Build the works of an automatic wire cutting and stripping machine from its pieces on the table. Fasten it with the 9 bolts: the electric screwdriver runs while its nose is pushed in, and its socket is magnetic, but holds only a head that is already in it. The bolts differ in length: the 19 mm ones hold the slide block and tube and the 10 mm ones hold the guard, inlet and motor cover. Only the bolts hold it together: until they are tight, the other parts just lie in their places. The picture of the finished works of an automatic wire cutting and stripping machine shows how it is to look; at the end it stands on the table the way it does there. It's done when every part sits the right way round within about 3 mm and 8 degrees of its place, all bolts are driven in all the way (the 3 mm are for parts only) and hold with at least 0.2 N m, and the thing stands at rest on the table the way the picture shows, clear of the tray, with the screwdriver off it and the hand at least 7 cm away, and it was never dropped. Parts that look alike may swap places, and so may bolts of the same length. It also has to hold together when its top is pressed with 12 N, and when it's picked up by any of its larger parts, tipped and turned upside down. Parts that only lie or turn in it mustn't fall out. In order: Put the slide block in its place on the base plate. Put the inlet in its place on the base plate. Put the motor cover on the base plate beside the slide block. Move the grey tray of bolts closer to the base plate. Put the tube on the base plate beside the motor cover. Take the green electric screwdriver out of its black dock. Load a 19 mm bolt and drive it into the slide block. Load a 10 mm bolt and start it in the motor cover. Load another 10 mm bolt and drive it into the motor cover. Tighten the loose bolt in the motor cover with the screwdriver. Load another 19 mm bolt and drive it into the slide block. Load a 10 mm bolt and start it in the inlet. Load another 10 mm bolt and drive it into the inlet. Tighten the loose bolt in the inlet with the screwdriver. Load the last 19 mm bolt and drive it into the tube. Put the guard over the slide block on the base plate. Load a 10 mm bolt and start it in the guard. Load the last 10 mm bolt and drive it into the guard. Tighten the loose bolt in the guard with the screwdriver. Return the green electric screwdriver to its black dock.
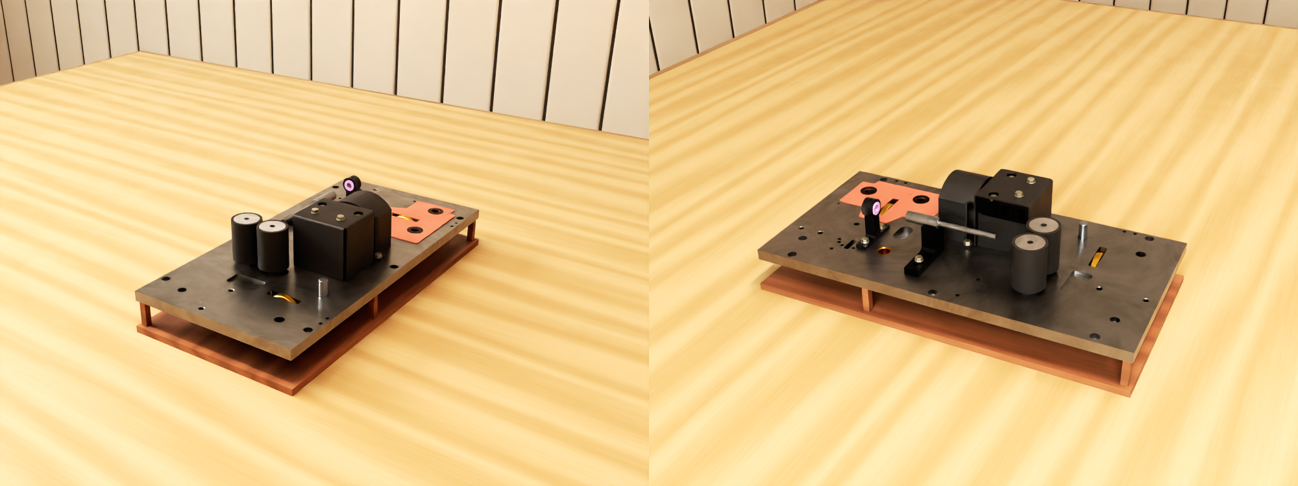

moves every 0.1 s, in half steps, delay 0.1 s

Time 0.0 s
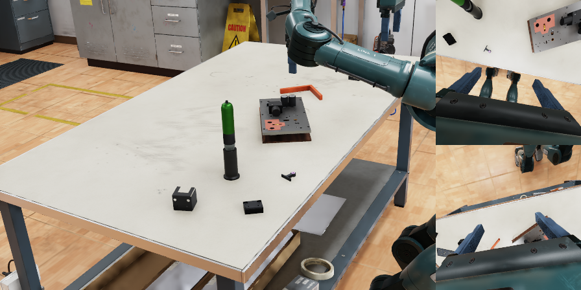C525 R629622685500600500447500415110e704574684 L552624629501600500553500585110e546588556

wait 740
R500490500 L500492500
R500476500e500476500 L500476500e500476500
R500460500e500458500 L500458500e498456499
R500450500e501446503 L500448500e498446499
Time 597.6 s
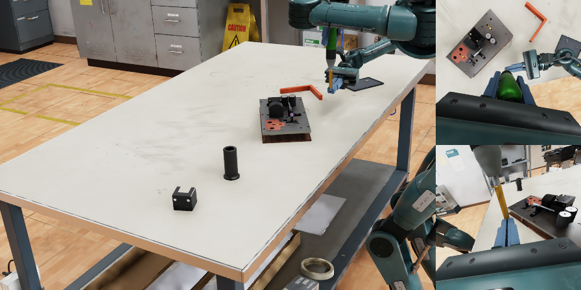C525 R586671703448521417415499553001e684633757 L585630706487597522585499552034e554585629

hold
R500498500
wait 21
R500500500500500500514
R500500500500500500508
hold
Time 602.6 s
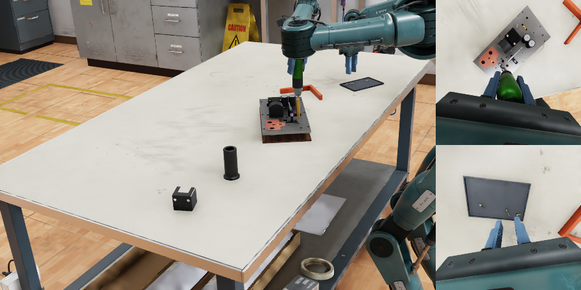C525 R622686792500600500430501428026e690609767 L554645683488597522585499552034e546596598

hold
hold
hold
hold
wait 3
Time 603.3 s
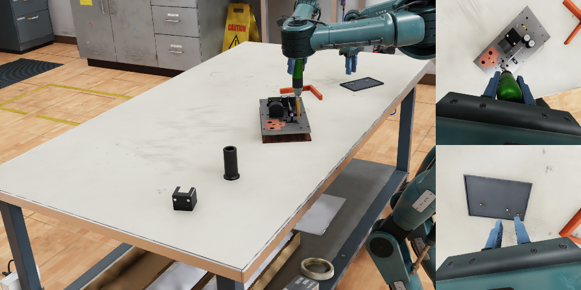C525 R622686792500600501430501428026e690609767 L554645683488597522585499552034e546596598

hold
hold
hold
hold
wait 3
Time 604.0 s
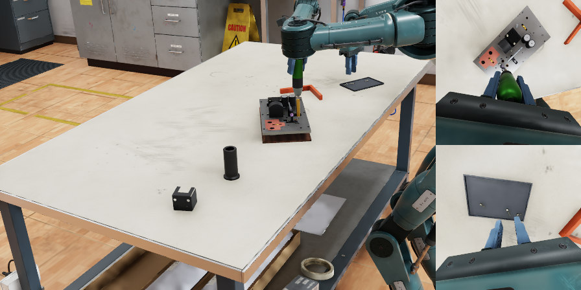C525 R622686792500600501430501428026e690609767 L554645683488597522585499552034e546596598

hold
hold
hold
hold
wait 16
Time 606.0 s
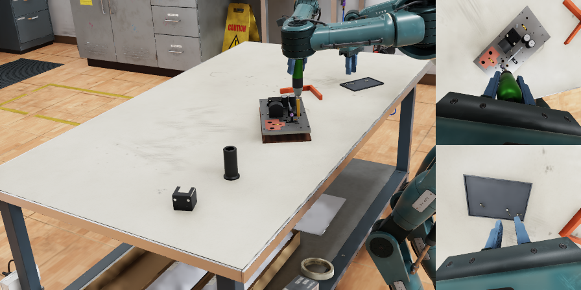C525 R622686792500600501430501428026e690609767 L554645683488597522585499552034e546596598

hold
hold
hold
hold
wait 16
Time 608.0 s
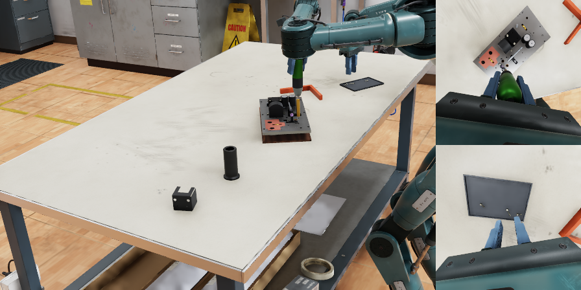C525 R622686792500600501430501428026e690609767 L554645683488597522585499552034e546596598

hold
hold
hold
hold
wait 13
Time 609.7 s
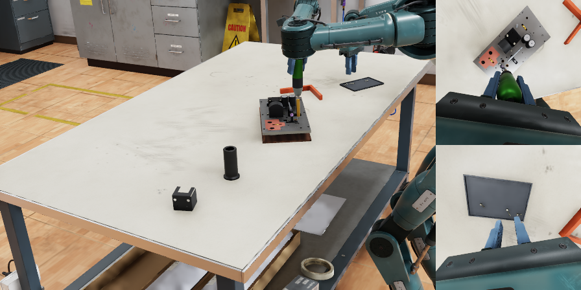C525 R622686792500600501430501428026e690609767 L554645683488597522585499552034e546596598

R500500500500500500491
R500516500 L494500499
R501536498500502500488 L488502498
R501542498 L488504498
R499538497499502502500e489508499 L494506499
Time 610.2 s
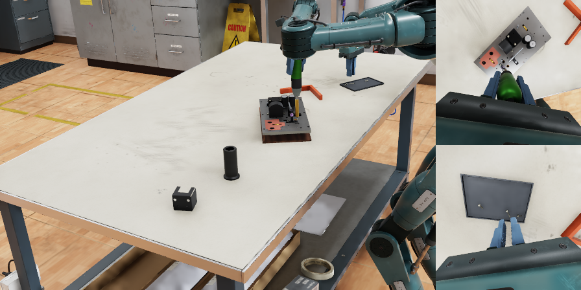C525 R622692792500600500429501429010e689611766 L552646683488597522585499552034e546596597

R499530497 L497506501
R500522500 L498504499
R500512500
R501504498 L500498500
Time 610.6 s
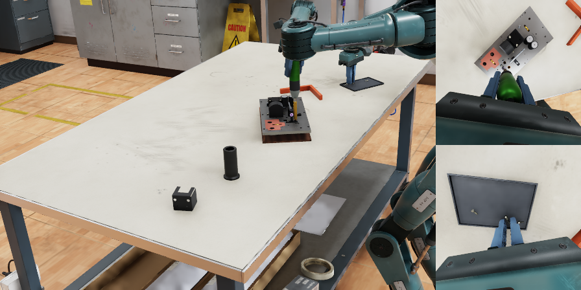C525 R622697791500600500429500430010e687613766 L551648683488597522585499552034e546597597

R501500498500500500490
hold
R500502500
hold
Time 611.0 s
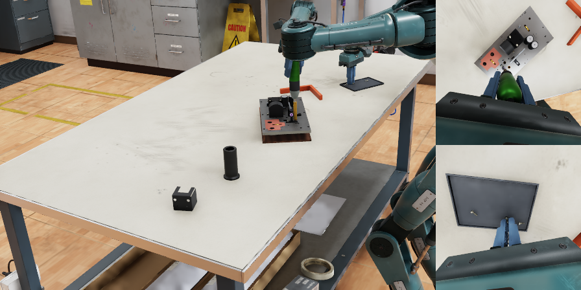C525 R622697791500600500429500430002e687613766 L551648683488597522585499552034e546597597

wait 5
R498502499
hold
hold
hold
hold
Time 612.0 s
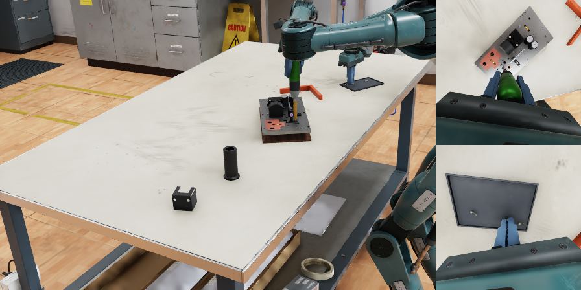C525 R622697791500600500429500430001e687613766 L551647683488597522585499552034e546597597

hold
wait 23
L502498501
L502500501
L502504501
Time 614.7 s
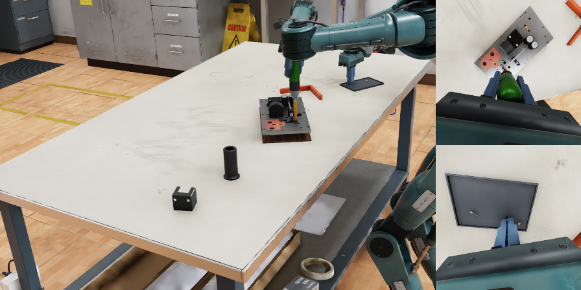C525 R622697791500600500429500430001e687613766 L552647683487597522585499552034e546597597

L502504501
L499502502
hold
L500500500
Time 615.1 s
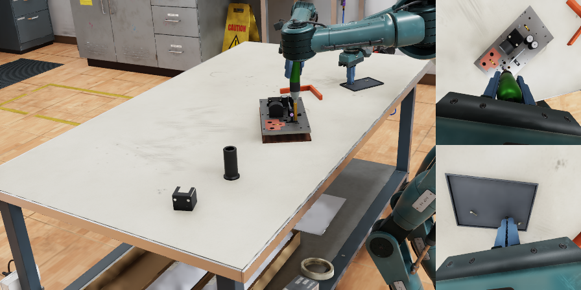C525 R622697791500600500429500430001e687613766 L552648683488597522585499552034e546597597

hold
hold
hold
hold
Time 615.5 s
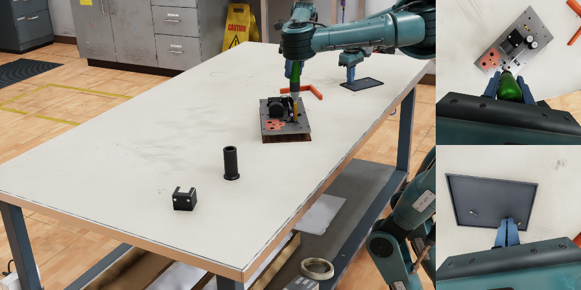C525 R622697791500600500429500430001e687613766 L552648683487597522585499552034e546597597

hold
hold
hold
hold
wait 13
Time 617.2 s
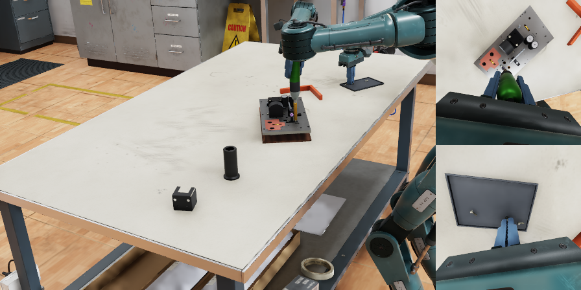C525 R622697791500600500429500430001e687613766 L552648683487597522585499552034e546597597

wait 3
R501498498
R501482498 L500502500
R500464496 L500506500
R496454486497508505500 L500508500
R492452474491518511500 L499510502
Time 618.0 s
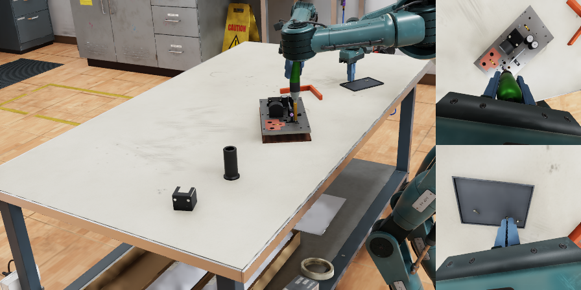C525 R622690790498600499428498431001e690610766 L552649683487597522585499552034e546598597

R484460452480532519500
R471468430469544526500
R464474415463550529500 L500506500
R459476407458552529500 L501508498
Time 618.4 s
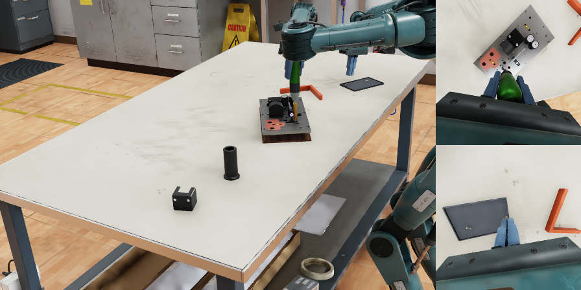C525 R615682773475595481412469464001e698608766 L552649683487597521585499552034e546598597

R456480403454552524500
R457484402449550521500 L498508499
R459484398447546520500
R460482397445544519500
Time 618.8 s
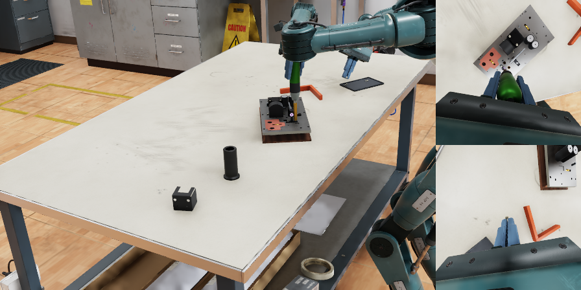C525 R608679754453580463413452506001e704609764 L552649683488597522585499552034e546598597

R462484398443540516500
R463486400440536512500
R461486399437532510500e493534492
R459486398437528510500
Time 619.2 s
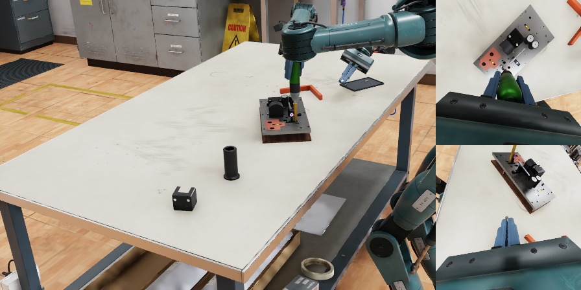C525 R600675732434555448425458551001e705614763 L552649683488597522585499552034e546598597

R460488401436524507500
R460488405434520506500
R460488417439516506500 L500508500
R464488426447512504500
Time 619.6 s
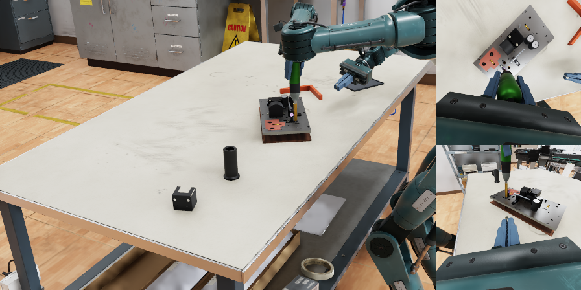C525 R591673711424524440436486576001e702631756 L552649683488597522585499552034e546598597

R469492445464506502500
R474498465480502502500
R483500481490500501500
L498508499
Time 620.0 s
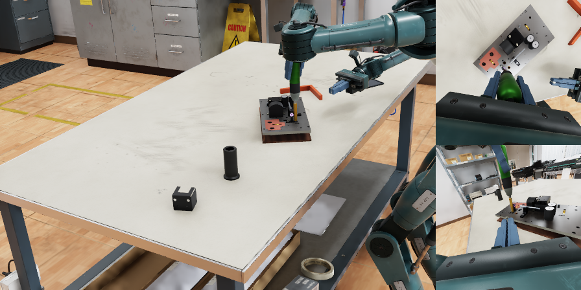C525 R585672703422511439439500579001e698640750 L552650683488597522585499552034e546598597

hold
L499508497
hold
L500508500
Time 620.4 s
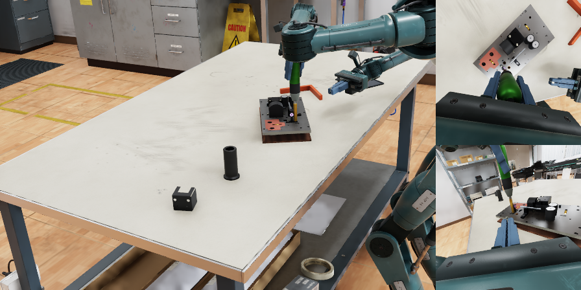C525 R585672703422511439438500579001e698640750 L552650683488597522585499552034e546598597

R500500500 L500508500
L499508497
L499508497
hold
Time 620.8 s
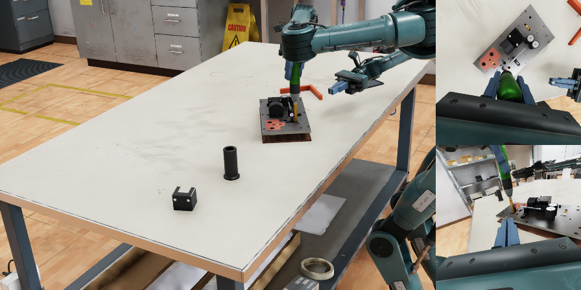C525 R585672703422511439438500579001e698640750 L552650683488597522585499552034e546598596

hold
hold
hold
hold
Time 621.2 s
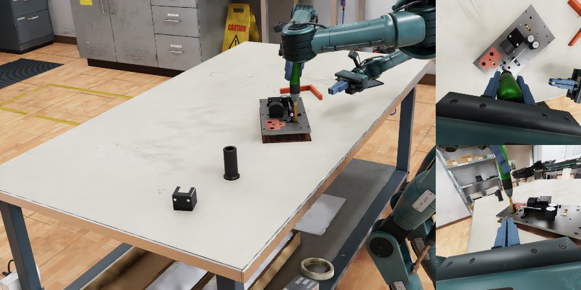C525 R586672703422511439438500579001e698640750 L552650683487597522585499552034e546598597

hold
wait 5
L498506499
L500496500
L500486500
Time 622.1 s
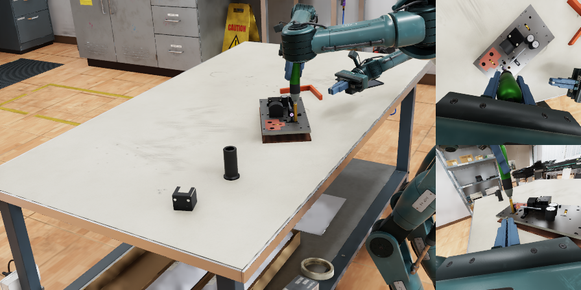C525 R585672703422512439438500579001e698640750 L552649683488597522585499552034e546598597

L504474500
L509454501
L506440501
L496436500
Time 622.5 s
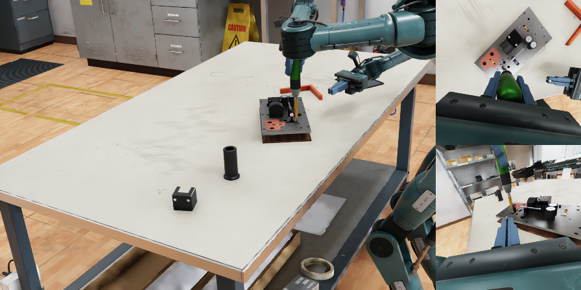C525 R585672703422511439438500579001e698640750 L553642683487597522585499552034e546594597

L468452500
L444480500
L452514500
L475538499
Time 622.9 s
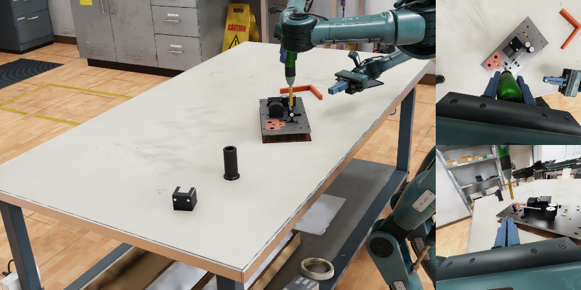C525 R585672703422512439438500579001e698640750 L545636683488597522585499552034e546592597

L495548497
L502544497
L504528498
hold
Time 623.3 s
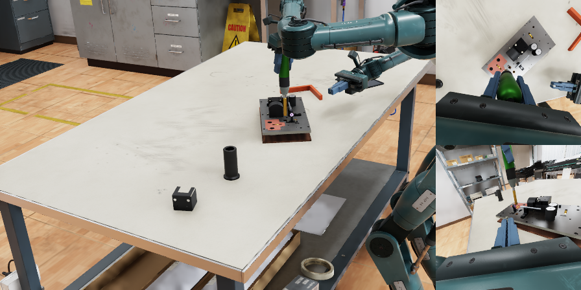C525 R585672703422512439438500579001e698640750 L543646683487597522585499552034e546597596

hold
hold
L500498500
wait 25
L506502501
L511506501
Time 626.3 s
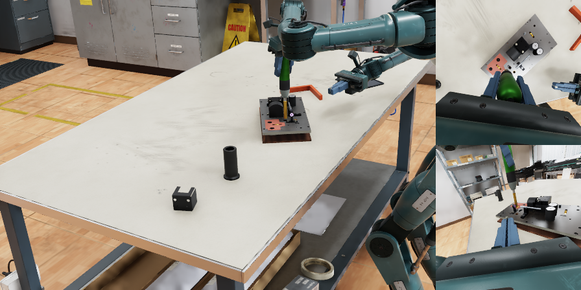C525 R585672703422512439438500579001e698640750 L543646683487597522585499552034e546597596

L512506502
L508506502
L503506502
L502504501
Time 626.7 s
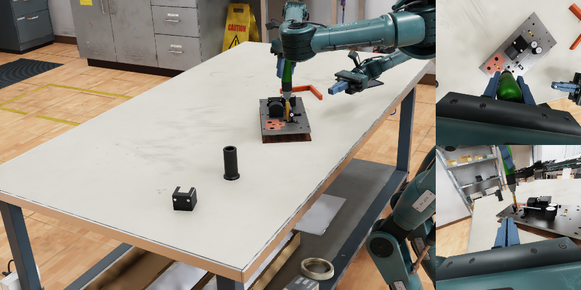C525 R585672703422512439438500579001e698640750 L545648683488597522585499552034e546598596

hold
hold
L500502500
hold
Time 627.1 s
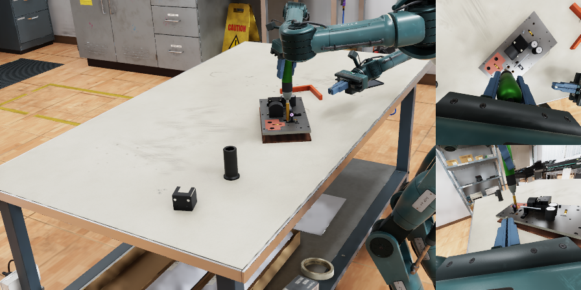C525 R585672703422512439438500579001e698640750 L545648684487597522585499552034e546598597

hold
hold
hold
hold
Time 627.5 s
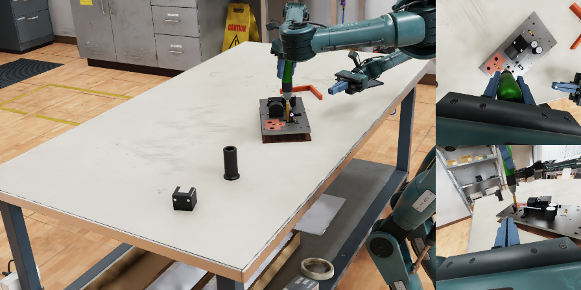C525 R585672703422512439438500579001e698640750 L545648684487597522585499552034e546598596

hold
hold
hold
hold
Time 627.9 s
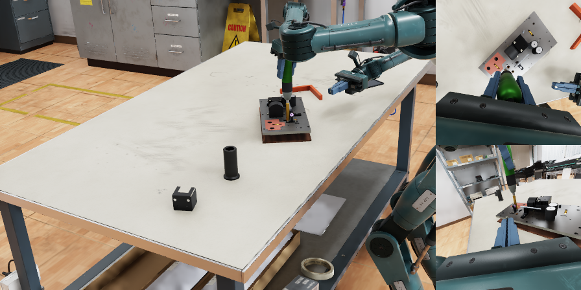C525 R585672703422511439438500579001e698640750 L545648684487597522585499552034e546598596

hold
hold
hold
L500504500
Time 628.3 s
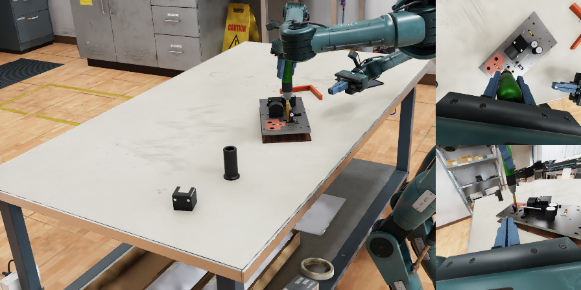C525 R585672703422511439438500579001e698640750 L545648684487597522585499552034e546598596

L500508500
L500510500
L500512500
hold
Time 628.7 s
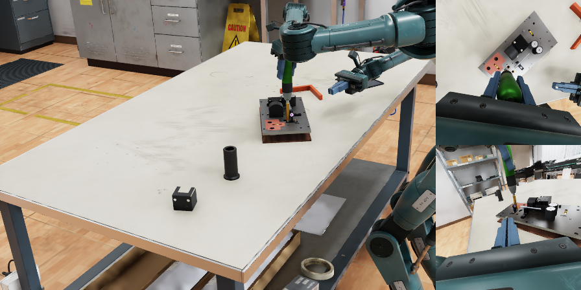C525 R586672703422511439438500579001e698640750 L545649683487597522585499552034e546598596

L500510500
hold
hold
hold
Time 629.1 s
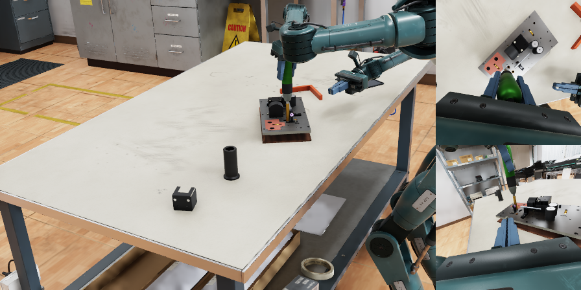C525 R586672703422512439438500579001e698640750 L545650683487597522585499552034e546598596

hold
L500508500
hold
hold
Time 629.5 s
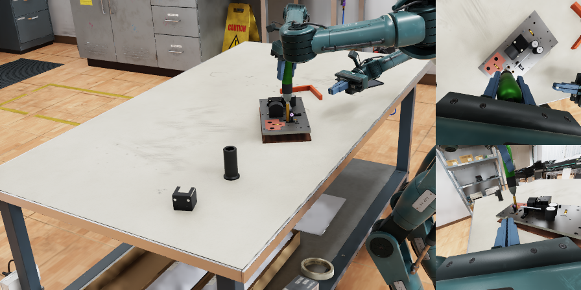C525 R586672703422511439438500579001e698640750 L546650683487597522585499552034e546598596

hold
L500508500
hold
L500508500
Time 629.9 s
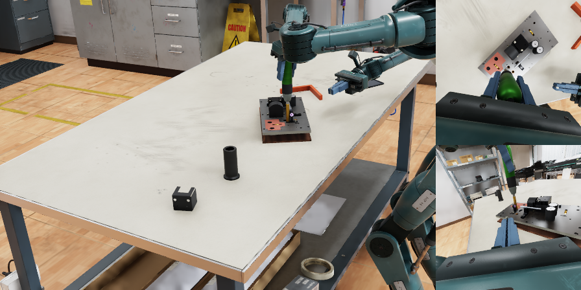C525 R586672703422511439438500579001e698640750 L545650684487597522585499552034e546598596

L500508500
hold
hold
hold
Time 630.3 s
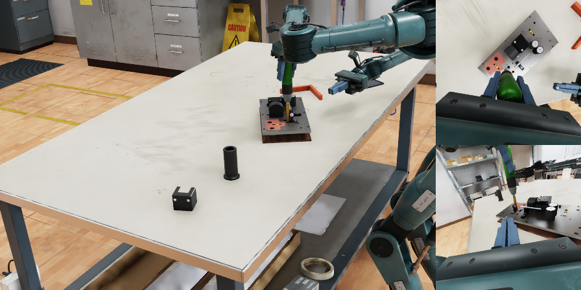C525 R586672703422511439438500579001e698640750 L545650683487597522585499552034e546599596

hold
hold
hold
hold
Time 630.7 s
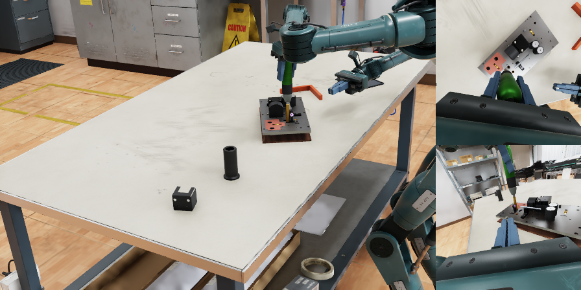C525 R586672703422511439438500579001e698640750 L545650683487597522585499553034e546599596

hold
hold
hold
hold
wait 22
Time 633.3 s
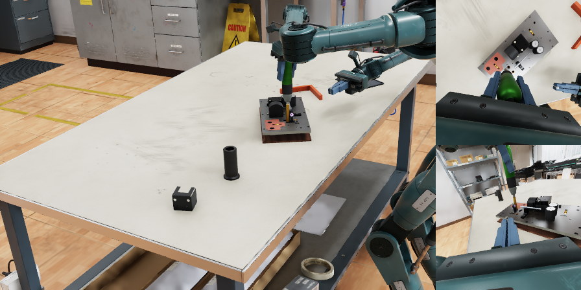C525 R586672703422511439438500579001e698640750 L545650683487597522585499552034e546599596

hold
hold
hold
hold
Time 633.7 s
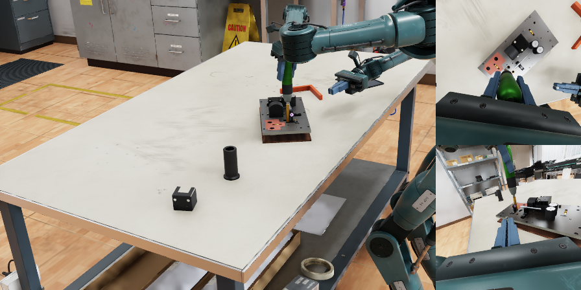C525 R586672703422511439438500579001e698640750 L545650683487597522585499552034e546599596

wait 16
L500504500
L500494500
L498478499
L491460499
L487436502
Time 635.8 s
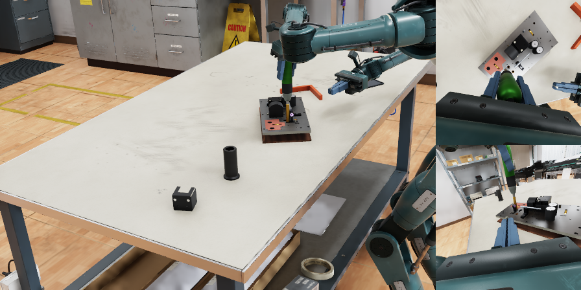C525 R585672703422512439438500579001e698640750 L545648683488597522585499552034e546597596

L496422507500504500500
L512414511500508500500
L543424522500518500500
L570440535498530499500
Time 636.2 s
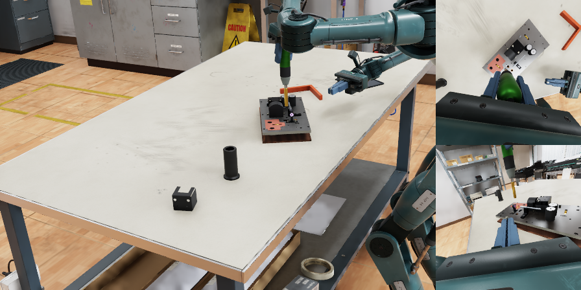C525 R585672703422512439438500579001e698640750 L548629686490597522589499546034e546589600

L584458546498534499500
L588470548500532500500
L589484546500532500500
L586492547500534500500
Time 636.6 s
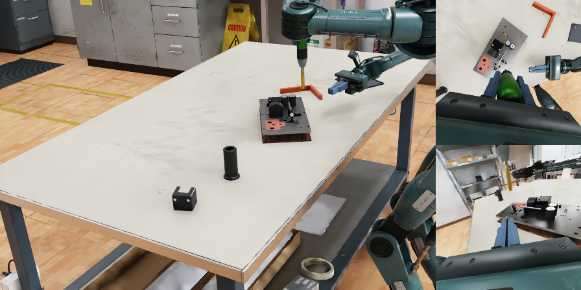C525 R585672703422512439438500579001e698640750 L564623695495597523597499526034e548586613

L585500549502534501500
L583506548503530499500
L566516538501524498500
L541522526501518498500
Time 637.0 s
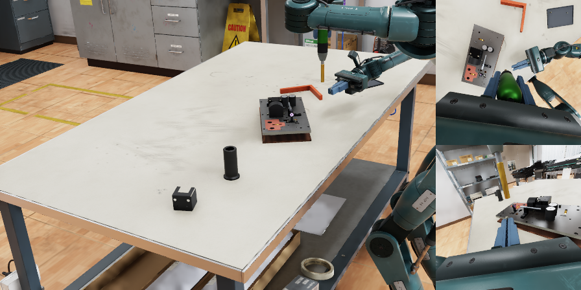C525 R585672703422512439438500579001e698640750 L583624705501597524600499502034e552586625

L518514513
L505504503
hold
hold
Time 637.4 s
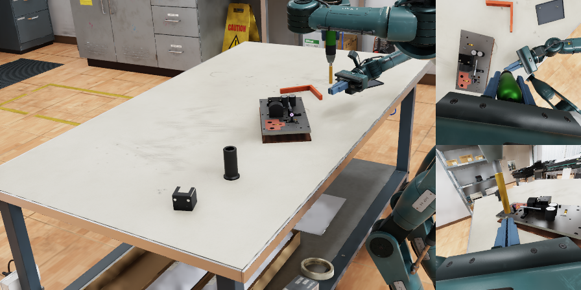C525 R585672703422512439438500579001e698640750 L586627708502597525600498496034e553587627

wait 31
L500504496
L500510488501502503500
L498512487
L498510492500500500500
